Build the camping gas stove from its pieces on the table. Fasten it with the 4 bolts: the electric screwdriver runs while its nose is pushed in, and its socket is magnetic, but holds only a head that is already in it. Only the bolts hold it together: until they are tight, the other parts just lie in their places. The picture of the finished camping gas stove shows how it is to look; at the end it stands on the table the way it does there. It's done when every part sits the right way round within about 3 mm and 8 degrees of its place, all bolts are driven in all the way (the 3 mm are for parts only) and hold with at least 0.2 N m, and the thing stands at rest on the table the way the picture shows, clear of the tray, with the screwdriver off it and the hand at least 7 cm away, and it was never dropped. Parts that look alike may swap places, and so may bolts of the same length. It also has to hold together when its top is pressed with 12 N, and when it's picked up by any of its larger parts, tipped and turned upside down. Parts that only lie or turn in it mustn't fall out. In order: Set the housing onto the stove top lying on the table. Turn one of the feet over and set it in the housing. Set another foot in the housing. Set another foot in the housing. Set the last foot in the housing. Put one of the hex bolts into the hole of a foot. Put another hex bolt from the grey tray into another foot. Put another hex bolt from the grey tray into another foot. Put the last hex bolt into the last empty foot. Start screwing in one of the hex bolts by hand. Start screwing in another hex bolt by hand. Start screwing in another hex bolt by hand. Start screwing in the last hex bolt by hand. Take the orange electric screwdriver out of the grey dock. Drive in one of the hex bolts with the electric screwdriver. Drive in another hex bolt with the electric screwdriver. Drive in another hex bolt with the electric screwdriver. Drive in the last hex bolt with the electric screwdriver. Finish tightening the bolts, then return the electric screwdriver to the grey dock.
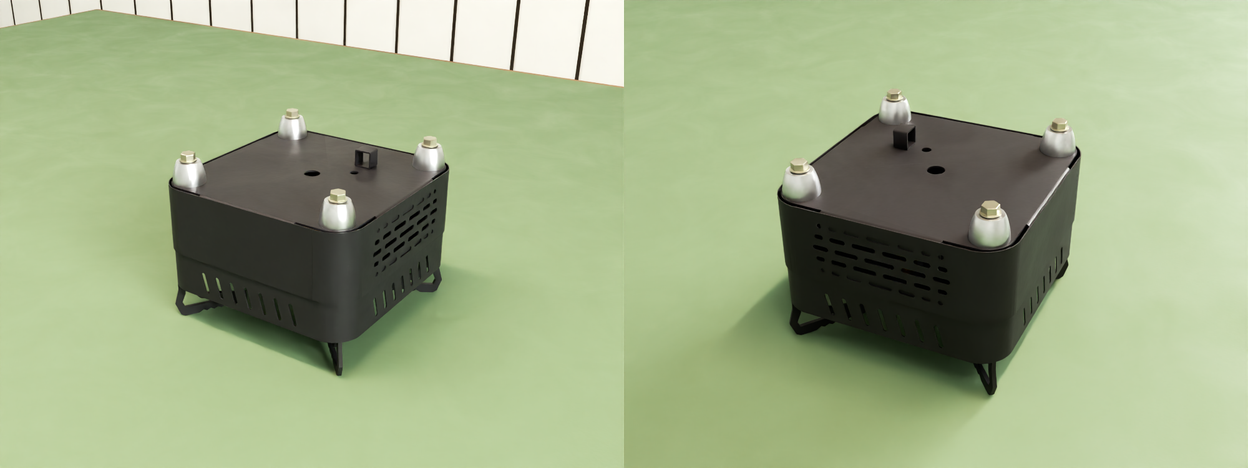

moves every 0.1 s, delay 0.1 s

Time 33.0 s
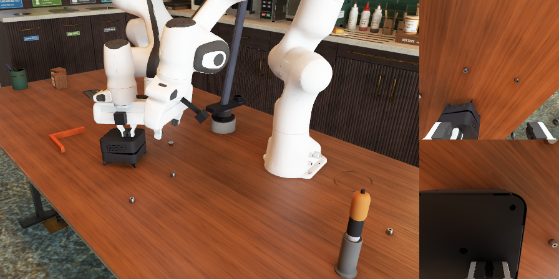C525 R436627524505600495599495484008e432497611 L472604483484599507462500408080e567486517

R500501498501500501500
R500501499
R501501499501500501500
R501502498502500501500
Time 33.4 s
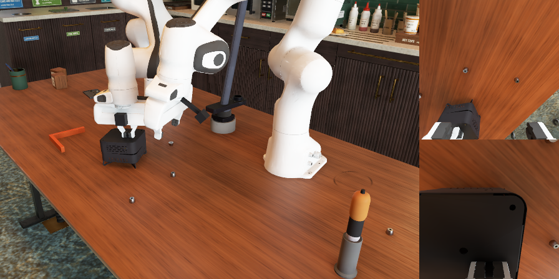C525 R436628523503600496599496484008e433498610 L472604483484599507462500408080e567486517

R501502498502500501500
R501502498501500501500
R500502498501500501500
R500503499501500501500
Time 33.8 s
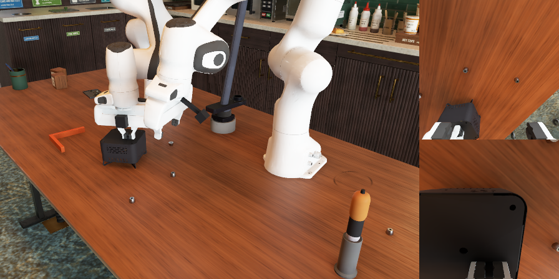C525 R437629523502600499599498484008e433499608 L472604483484599507462500408080e567486517

R500502499
R500502499500500501500
hold
R500501499
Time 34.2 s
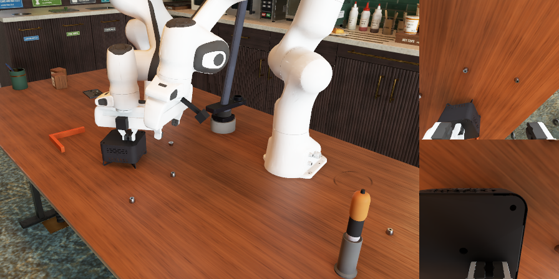C525 R437630522500600500599500484008e433499607 L472604483484599507462500408080e567486517

R500501499500500500500
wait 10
R500502500500500500512
hold
hold
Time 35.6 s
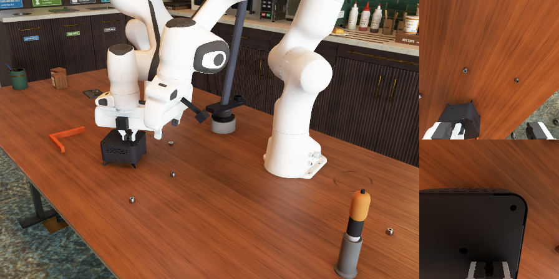C525 R437630522500600500599500484013e433500607 L472604483484599507462500408080e567486517

hold
R500500500
R500496500
R500492500
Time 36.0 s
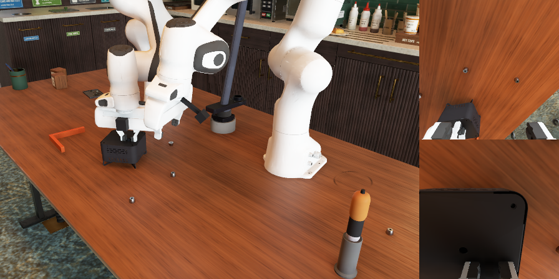C525 R437630522500600501599500484020e433500607 L472604483484599507462500408080e567486517

R501485501
R500480502
R499477500
R499478500
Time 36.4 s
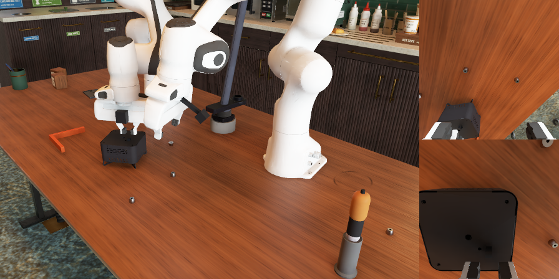C525 R437622523500600500599500484020e435496612 L472604483484599507462500408080e567486517

R500483500
R500488500
R500494500
hold
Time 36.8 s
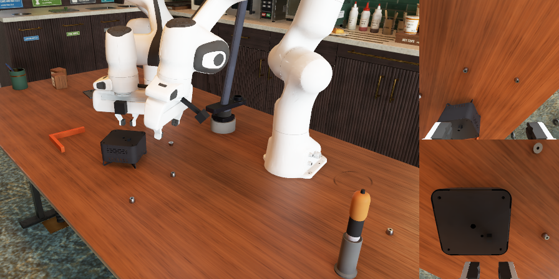C525 R437616523500600500599500484020e436494616 L472604483484599507462500408080e567486517

hold
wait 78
R500499500 L500500501
R497495501 L498500505
R492490503 L495500512500500500460
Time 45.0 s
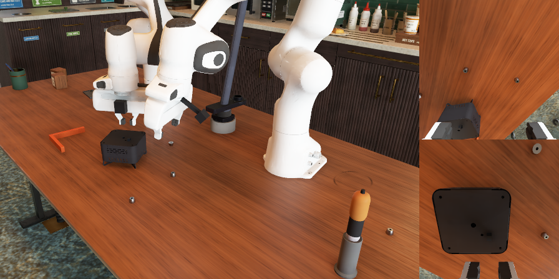C525 R437616523500600501599500484020e436494616 L472604483484599507462500408080e567486517

R479486507500503500500 L491501523498502499460
R467485512500506500500 L488502532495504498460
R457488516500509500500 L488503536491508496466
R454492517500510500500 L490503537489510494500
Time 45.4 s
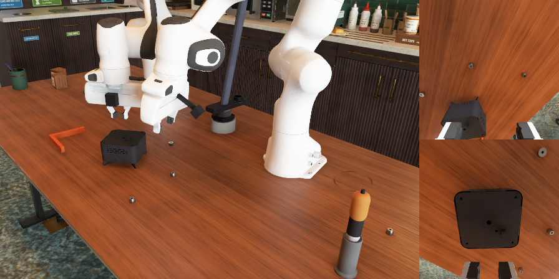C525 R428611526500600500598500480020e436492622 L469604492486599504459498409051e566486518

R450495518500511500500 L491504536488511493500
R450496518500511500500 L491505536488511493500
R450498519500511500500 L493507536489511492500
R450500520501511500500 L495509537489512491500
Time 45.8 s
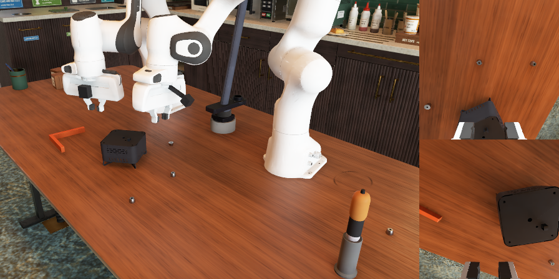C525 R407608533501600500594499465020e434490627 L464606508496599487445487418032e561486522

R451498520501512500500 L495511537489512491500
R452495520500512501500 L495513537490511490500
R453494519500511501500 L498514536490510490500
R454496518500511500500 L502516534490510490500
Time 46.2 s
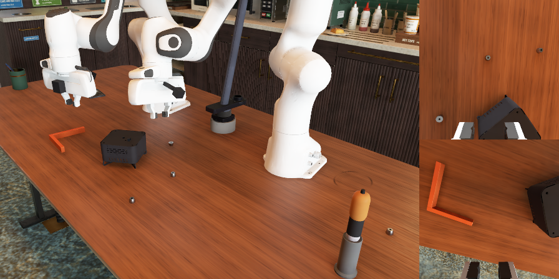C525 R386607542501600500586499449020e430490629 L462611523506595471430483431032e550487523

R457498516500509500500 L505518532491510489500
R462500514501507501500 L506520529491510488500
R472500509501504501500 L507522529491510488500
R480500505 L508524529491510488500
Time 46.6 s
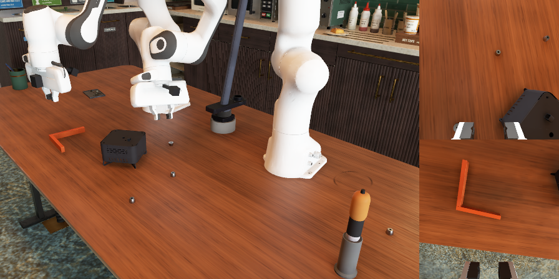C525 R367606549501600500578500438020e426491629 L463618537515588455418487445032e536491524

R490500502 L508525529491509487500
R497501501 L506525527492508488500
L504525522494506491500
L503524515496504494500
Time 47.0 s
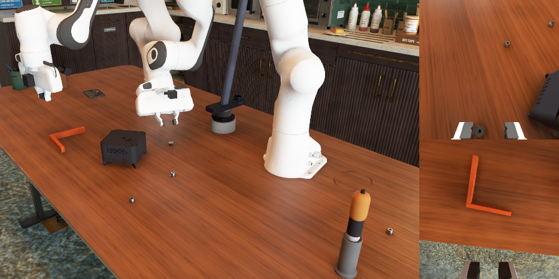C525 R362606550500600500577500437020e424491628 L467630551525577441409498459032e515503529

L502519509
L500513505
L499506502
hold
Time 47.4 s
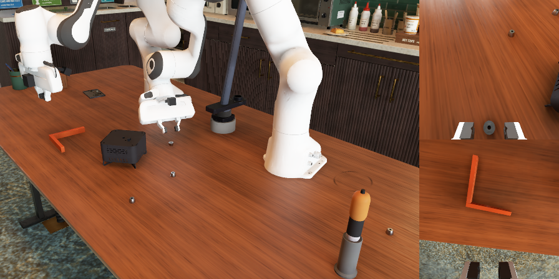C525 R362606550500600500577500437020e424491628 L467637554526574438408500461032e510508531

L500500500
hold
hold
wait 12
L500504500
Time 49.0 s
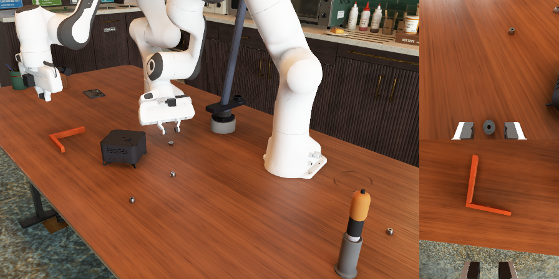C525 R362606550500600500577500437020e424491628 L467637554526574438408500461032e510508531

L501508500
L501513500
L500516500
L500515499
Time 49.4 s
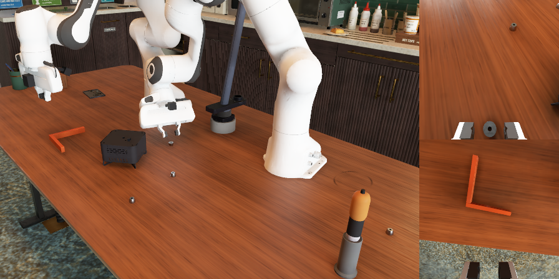C525 R362606550500600500577500437020e424491628 L467642554526574438408500461032e508510531

L500511500
L500507501500501500500
L500505500
L499504500
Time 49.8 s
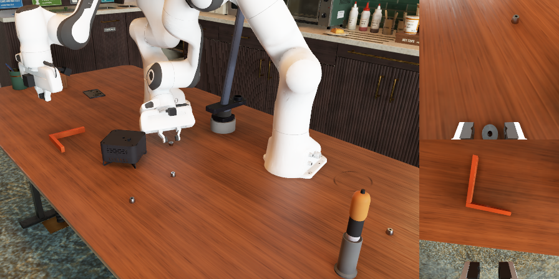C525 R362606550500600500577500437020e424491628 L467646554526574438408500462032e505513532

L500504499
L500504500
L500503500
hold
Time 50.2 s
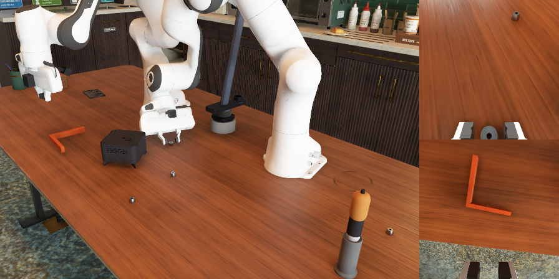C525 R362606550500600500577500437020e424491628 L467648554526574438408500462032e504514532

hold
L500500500500500500494
hold
hold
L500500500500500500494
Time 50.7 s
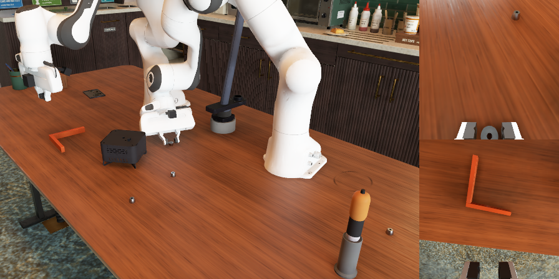C525 R362606550500600500577500437020e424491628 L467648554526574438408500462026e504515532

hold
L500500500500500500494
hold
L500500500500500500494
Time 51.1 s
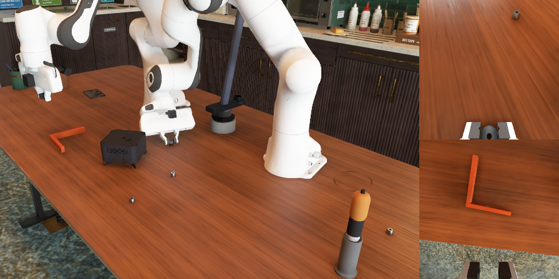C525 R362606550500600500577500437020e424491628 L467648554526574438408500462017e504515532

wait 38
R503500499 L500496500
R510499497 L500489501
R517498494499501498506 L500482501501498499500
R522498492497502494500 L500476501503496496500
R524498491495503490500 L500474501506493494500
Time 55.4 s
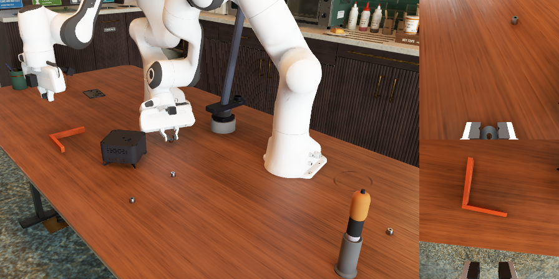C525 R366606549501600500577499436024e425491629 L467644555527574439408501461017e506512531

R524496492493504487500 L501475500508490492500
R522496493493505484500 L503479500510488491500
R522497492493505483500 L502481500512487491500
R522497491493505483500 L502480501512487492500
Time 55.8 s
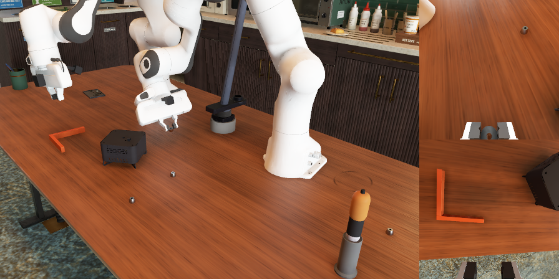C525 R378604545522597489570477432026e427490630 L468632555544578454416517449017e511506525

R522498491493505483500 L501479502513487493500
R522498492494505482500 L501479503513488494500
R522498492494505482500 L501479501514488495500
R522497491494505482500 L504480501514487497500
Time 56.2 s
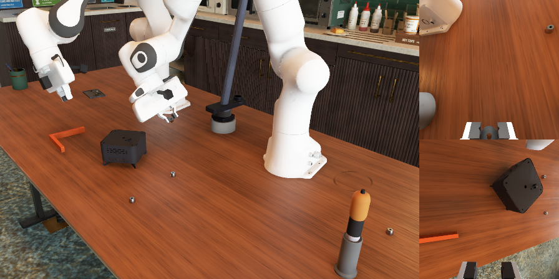C525 R387603541544587477555454431026e426491629 L469623556557579478428535440017e517501519

R523496491495505482500 L506480499514487498500
R523496492495504482500 L506484498514487499500
R522496493495504482500 L503492495514487500500
R522497494495504481500 L498498492514487500500
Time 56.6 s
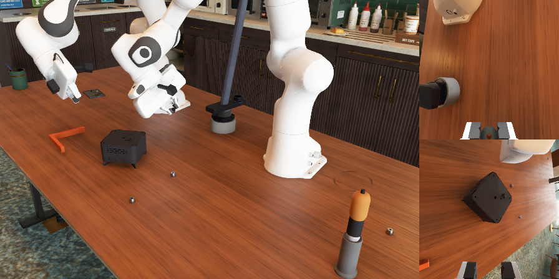C525 R397602537563571467536437432026e424492628 L471616555560580506440549437017e525496516

R521496494495503481500 L489499492514487502500
R520496493496503481500 L482498493514487503500
R521496492496503481500 L480497493513487504500
R522497493496502481500 L481496491512487506500
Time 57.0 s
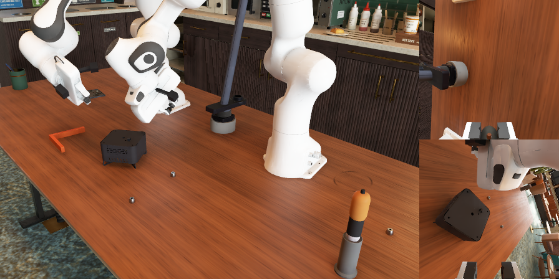C525 R406600534577549460514425435026e420494625 L466615552554578533450561438017e526496512

R522499494496502481500 L482495490512487507500
R521499494496502481500 L482494490512487507500
R520498494496501481500 L483493489511486507500
R520497494497501482500 L485492488510486508500
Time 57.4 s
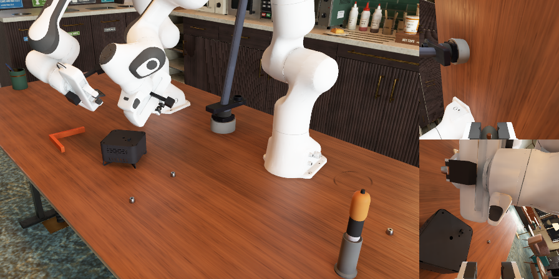C525 R415599532585527455493421439026e417496621 L459613549540575553455566440017e528495510

R520497493497501483500 L487493487509487509500
R519497493497500486500 L488493486509487509500
R516498493498500491500 L486492486508486510500
R513498493499500495500 L486492487507486510500
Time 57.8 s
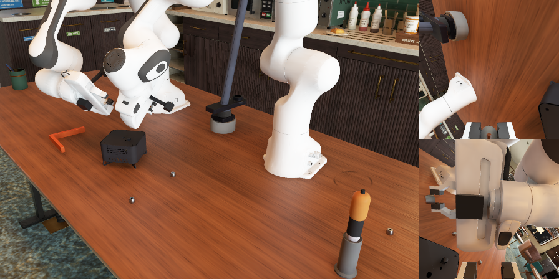C525 R424597528589503454472423443026e412501616 L452610543515569571459569441017e533493509

R510499495 L486491487506486510500
R506500498 L487492486506486511500
R503500499 L488491486506486511500
L489492486505486511500
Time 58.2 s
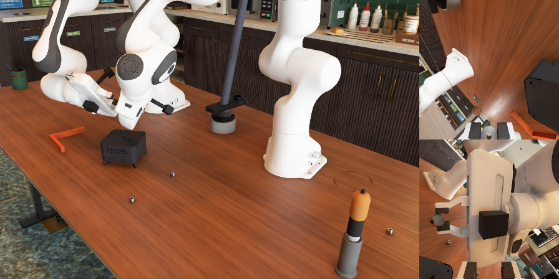C525 R428597527589500454470424443026e412501615 L446606537489563577460568439017e537491510

L488492485504486511500
L488492485503486510500
L487491483502486509500
L489491484502489508500
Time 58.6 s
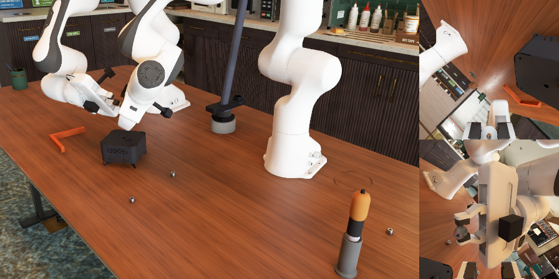C525 R428597526589500454470424443026e412501615 L441602530464555575463566434017e540490512

L490492486501493505500
L492493489
L495495492
L497498494
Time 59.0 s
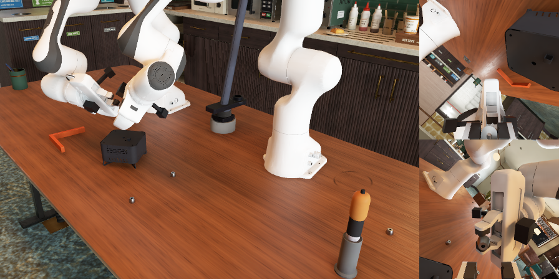C525 R428597526589500454470424443026e412501615 L437599525454551572465564432017e541490512

L499499498
hold
hold
hold
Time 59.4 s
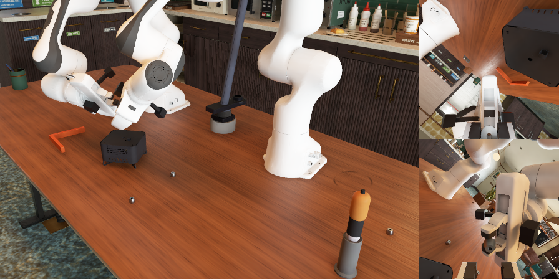C525 R428597526589500454470424443026e412501615 L437598524454551572465564432017e541490511

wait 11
R501500500
R504500498
R507499496
R510499494
R510500494
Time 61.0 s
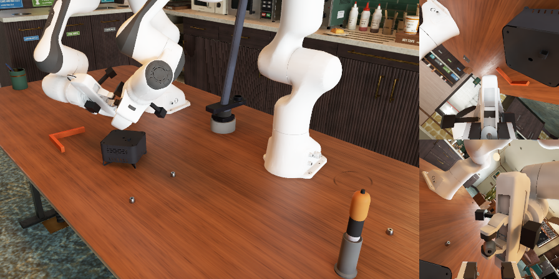C525 R430597526589500454470424443026e413501615 L437599524454551572465564432017e541490511

R509500496500499499500
R507500497
R505501497
R504501497
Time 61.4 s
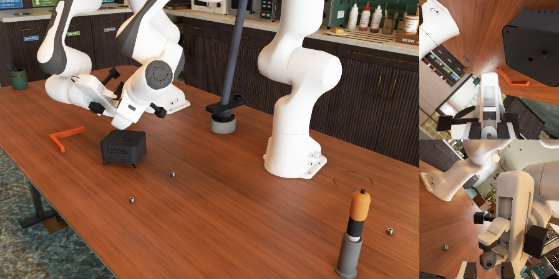C525 R433597524589499455470424443026e413501614 L437598524454551572465564432017e541490511

R503500498
hold
R501500500
R501500500
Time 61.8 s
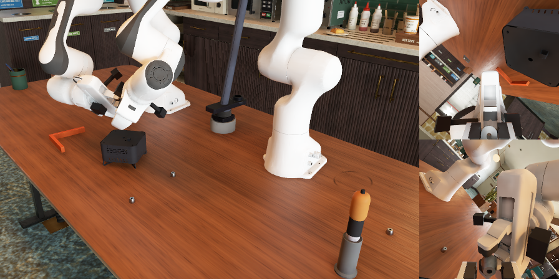C525 R435597523589499455470424443026e414501613 L437598524454551572465564432017e541490511

R501500500
hold
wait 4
R500500500500500500494
hold
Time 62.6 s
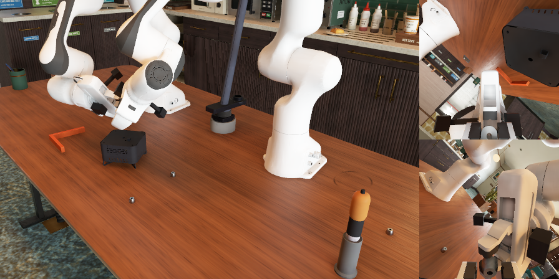C525 R435597523589499455470424443021e414501613 L437598524454551572465564432017e541490511

R500500500500500500494
hold
R500500500500500500494
hold
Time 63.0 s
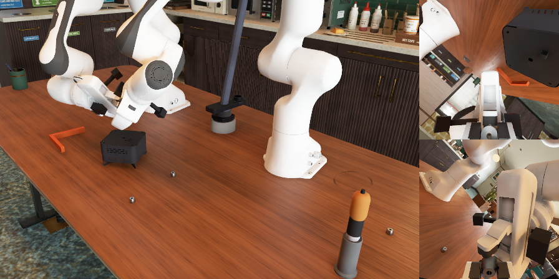C525 R435597523589499455470424443016e414501613 L437599524454551572465564432017e541490511

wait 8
L500500500500500500514
L500500500500500500511
hold
hold
hold
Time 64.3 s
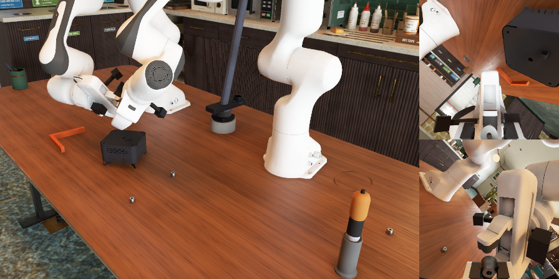C525 R435597523589499455470424443016e414501613 L437599524454551572465564432028e541490511

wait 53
R499500500 L500499499
R494501502 L502495495
R488503504500500501500 L506491489500500500504
R486505504501500505500 L513489477500499500500
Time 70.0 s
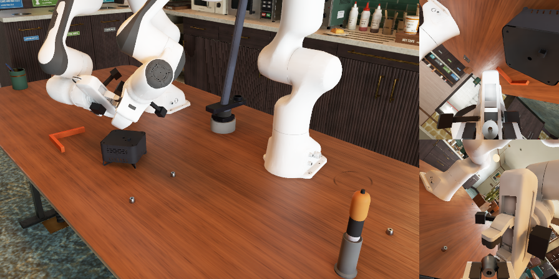C525 R432598524589500454470424443016e413502613 L438596521454551572465564432028e543489512

R489506502502500510500 L518490465500499499500
R491507500503500515500 L521491456499499497500
R491508498505500517500 L522493453498499496500
R492509497505499518500 L523493452497498494500
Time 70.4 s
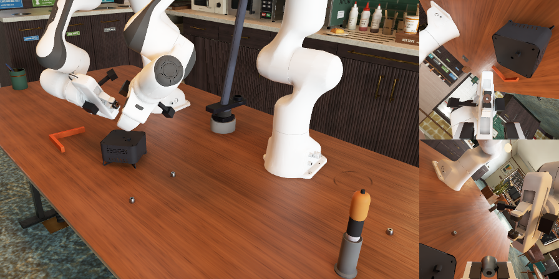C525 R428601524588515455483422440016e415500615 L445593507454553571467564431032e547488514

R494509497505499519500 L523494452497498493500
R494509496505499519500 L523497452497498493500
R494508496505499519500 L524501452497497492500
R494509496505499518500 L524501452496497492500
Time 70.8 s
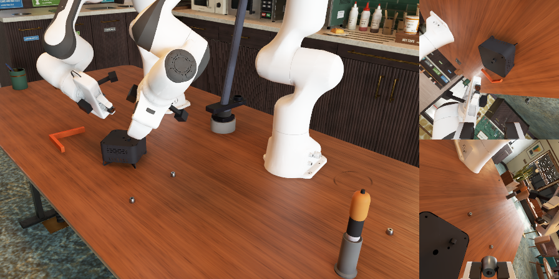C525 R425605522580545459508426434016e422496618 L457591484457562566478564426032e551487512

R495509496505498518500 L523501452496497493500
R495510497506498518500 L522502452496497493500
R496510497506498518500 L522502451496497493500
R496510497506498518500 L522500451496496493500
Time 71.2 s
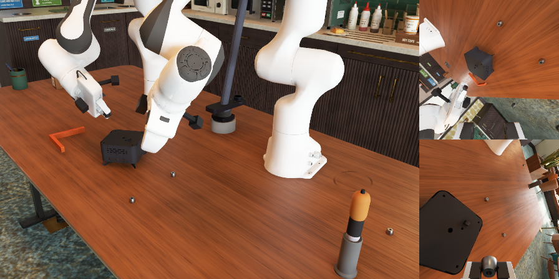C525 R423609521568565465526435429016e425495618 L465591466461568561486562422032e552487509

R496510496506497518500 L523499451496496493500
R495510496506497518500 L525498454496497493500
R495511496506497518500 L528500455496496493500
R496511497506497518500 L531502456496496493500
